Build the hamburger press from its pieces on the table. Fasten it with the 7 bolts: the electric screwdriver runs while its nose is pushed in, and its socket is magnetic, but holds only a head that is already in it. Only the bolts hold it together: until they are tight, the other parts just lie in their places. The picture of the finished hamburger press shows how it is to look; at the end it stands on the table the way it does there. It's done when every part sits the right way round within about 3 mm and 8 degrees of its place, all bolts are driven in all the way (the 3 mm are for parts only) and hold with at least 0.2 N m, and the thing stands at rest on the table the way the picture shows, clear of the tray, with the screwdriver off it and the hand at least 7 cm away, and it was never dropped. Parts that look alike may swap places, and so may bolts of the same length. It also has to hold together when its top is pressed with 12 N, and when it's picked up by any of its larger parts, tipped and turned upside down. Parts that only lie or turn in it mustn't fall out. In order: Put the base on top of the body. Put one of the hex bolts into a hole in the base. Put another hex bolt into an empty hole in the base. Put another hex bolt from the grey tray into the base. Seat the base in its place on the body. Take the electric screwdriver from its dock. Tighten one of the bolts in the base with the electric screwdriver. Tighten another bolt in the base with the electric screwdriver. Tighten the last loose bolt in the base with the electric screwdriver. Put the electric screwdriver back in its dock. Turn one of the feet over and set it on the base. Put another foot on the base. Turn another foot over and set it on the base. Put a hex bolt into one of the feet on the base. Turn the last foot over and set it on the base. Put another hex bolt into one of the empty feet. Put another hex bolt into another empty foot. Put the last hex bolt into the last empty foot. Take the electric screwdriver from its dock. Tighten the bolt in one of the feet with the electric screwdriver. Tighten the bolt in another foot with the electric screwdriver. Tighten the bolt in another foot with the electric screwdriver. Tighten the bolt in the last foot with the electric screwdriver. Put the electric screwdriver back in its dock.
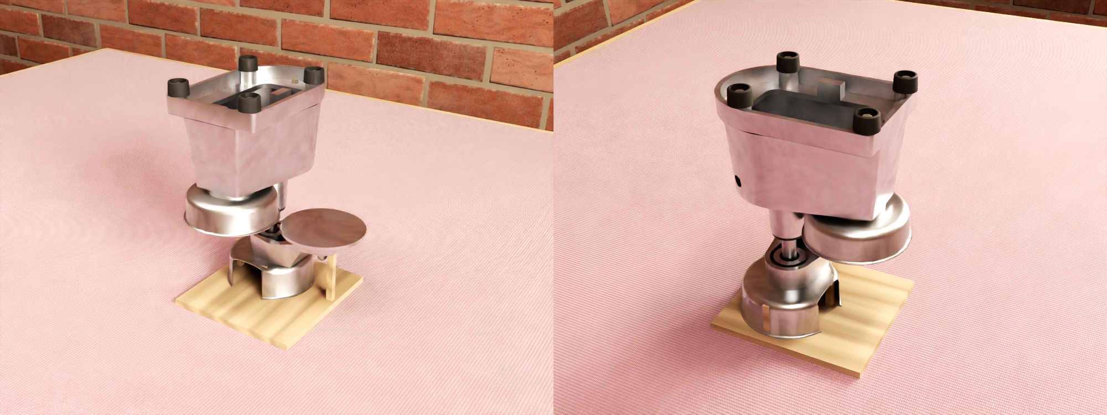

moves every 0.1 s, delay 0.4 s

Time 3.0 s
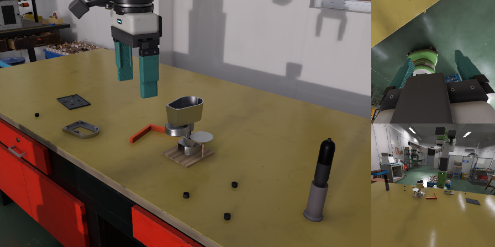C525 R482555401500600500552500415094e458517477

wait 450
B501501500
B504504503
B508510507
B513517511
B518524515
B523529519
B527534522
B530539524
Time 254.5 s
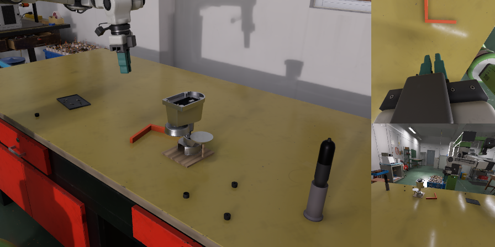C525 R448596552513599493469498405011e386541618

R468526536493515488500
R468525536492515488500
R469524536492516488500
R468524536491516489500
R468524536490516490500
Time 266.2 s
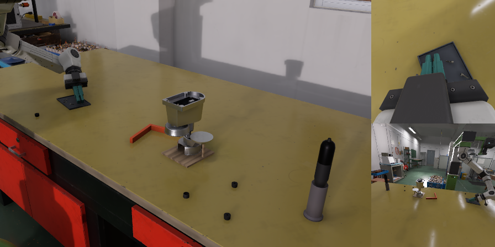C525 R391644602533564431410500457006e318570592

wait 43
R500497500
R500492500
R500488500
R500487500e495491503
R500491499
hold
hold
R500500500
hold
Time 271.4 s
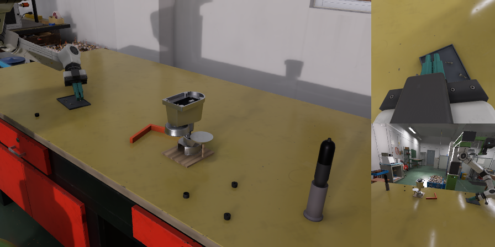C525 R391640602532565431410500457006e316567593

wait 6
R500497500
R500492500e500492501
R500484500e500484501
R500477500e501477500
R500473500e501472500
R500469500e501468499
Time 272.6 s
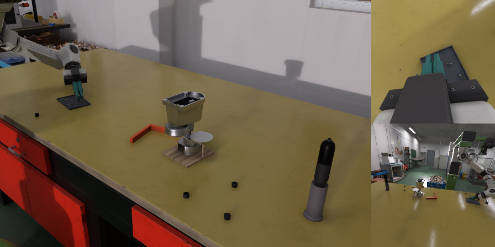C525 R391639602533564431410500457006e316566593

R500468499e502467499
R500469500e503467497
R500472500500500500500e505470496
R500476500e506474495
R500483500e506480495
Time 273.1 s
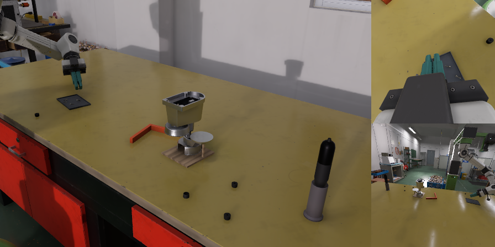C525 R391625602532564431410500457006e315551594

R500491499e506488495
hold
hold
R500500500
hold
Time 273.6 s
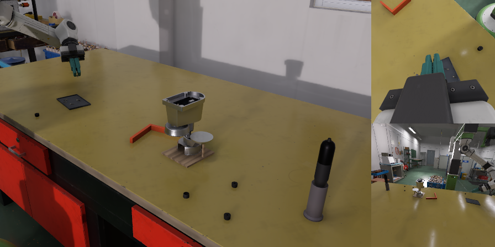C525 R391612602532564431409500457006e316541593

hold
hold
hold
hold
hold
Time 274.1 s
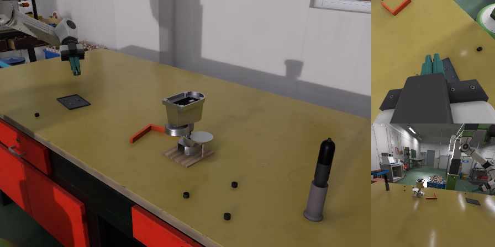C525 R391612602532564431410500457006e316540593

hold
B500499500
B500494500
B500485500
B499476500
B499468500
B499460500
B499453499
B498447499
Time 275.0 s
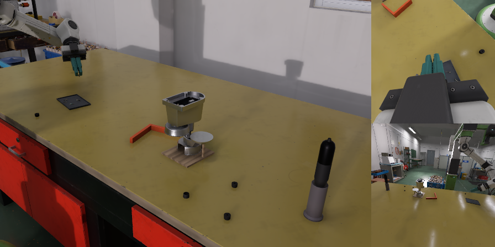C525 R396612598532564431410500457006e321540589

B498442500
B498439500
B498437499
B498437499
B498439500
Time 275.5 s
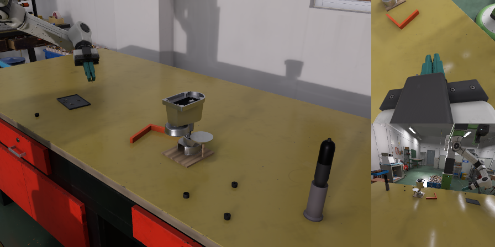C525 R416612579532564431409500458006e340540570

B499441500
B499445499
B498451499
B499457500
B499465500
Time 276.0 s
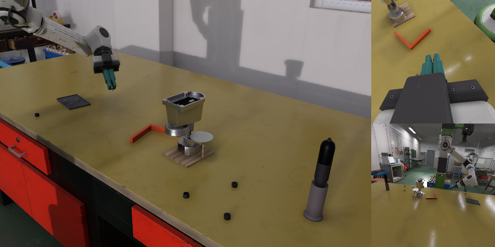C525 R441612556532564431409500458006e365540547

B499473499
B500482500
hold
hold
hold
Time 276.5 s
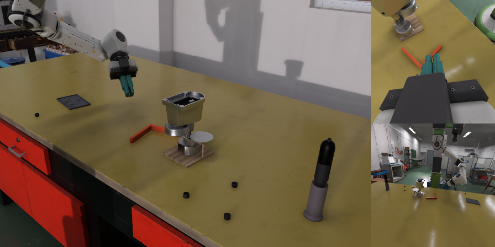C525 R457612540532565431409500458006e382540532

hold
hold
hold
hold
hold
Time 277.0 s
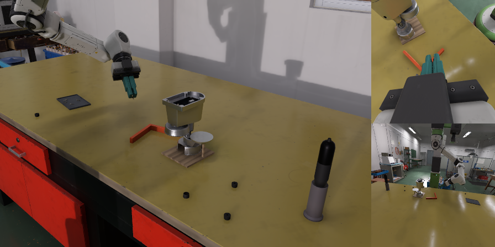C525 R458612539532564431409500458006e383540531

hold
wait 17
R505496498504502499500
R510492495508505499500
R516486492513509498500
R521482491517511498500
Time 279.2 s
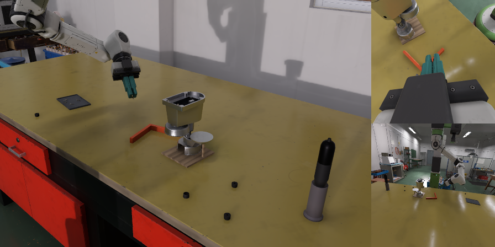C525 R458612539532564431409500458006e383540531

R526479488521514497500
R530477486523515496500e506475518
R531476485524516496500
R531475484525516496500
R530476483525516496500
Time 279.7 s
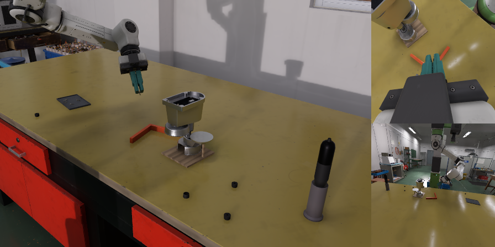C525 R467605535524580445404512476006e382534534

R529476483524517496500
R529479483524517496500
R530482484524516496500
R532489483525516496500
R534497482525516497500
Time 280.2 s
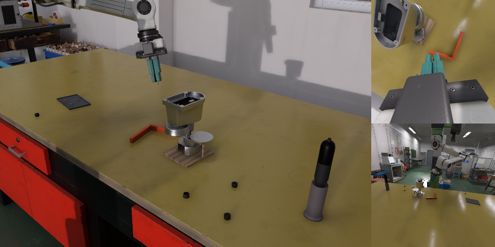C525 R484593526519596479403522514006e392520547

R534504483525516497500
R532509484525516496500
R528509485523514496500
R524509486519512497500
R516512490513509498500
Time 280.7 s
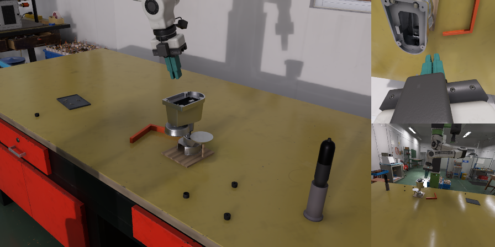C525 R501589518525595517415514550006e421516557

R509516495507505499500
R504512498503502500500
R501505499
hold
hold
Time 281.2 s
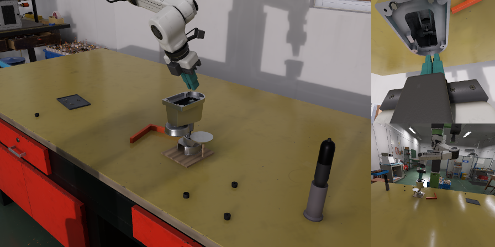C525 R511595512535586538426500568006e445521555

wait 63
R501501500
R503502501
R503504501
R502504500
R501505499
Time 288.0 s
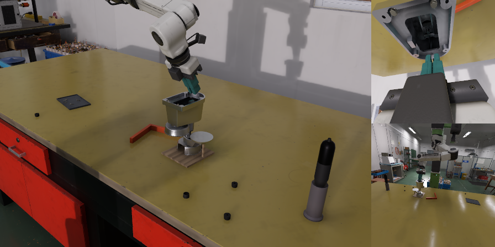C525 R512596511535586538427500568006e446522554

R500505499
R500505500
R500503500
R500502500
hold
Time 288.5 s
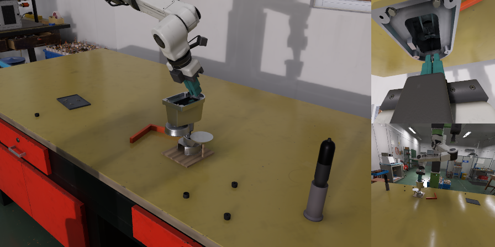C525 R513599512535585538427500568006e446523554

R500501499
R500501499
R500501499
hold
hold
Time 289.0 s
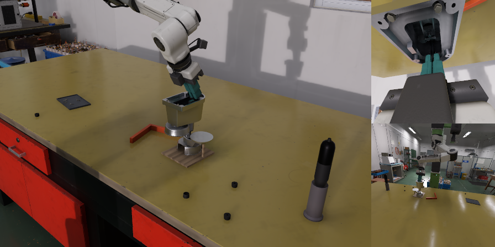C525 R513600512535586538427500568006e446524554

hold
hold
hold
hold
hold
